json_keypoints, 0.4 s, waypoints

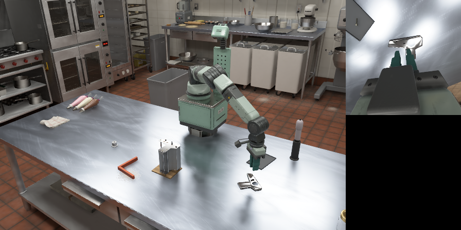R 334 488 92, -1 0 -100, 67 74 -1, 18. Camera 1507 891 947, -72 -54 -43, -59 81 -4
{"arm": {"points": [334.9, 488.1, 212.2, 321.3, 473.4, 92.3, 346.9, 501.8, 92.0]}}

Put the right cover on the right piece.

{"arm": {"points": [341.1, 486.1, 143.8, 327.2, 472.0, 23.9, 353.5, 499.8, 23.7]}}
